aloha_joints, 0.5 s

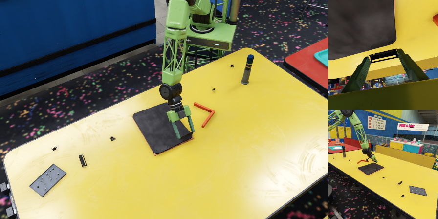R joints -1 51 110 113 30 27, 928 122 811, 46 47 -75, -71 70 0, 73. Torso joints 630. Base. Camera 1804 327 1971, -64 -23 -73, -31 95 -3
[-0.012, 0.883, 1.927, 1.970, 0.529, 0.476, 0.70, 0.630, 0.000, 0.000, 0.000]

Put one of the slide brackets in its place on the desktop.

[-0.006, 0.893, 1.934, 1.991, 0.538, 0.446, 0.61, 0.630, 0.000, 0.000, 0.000]
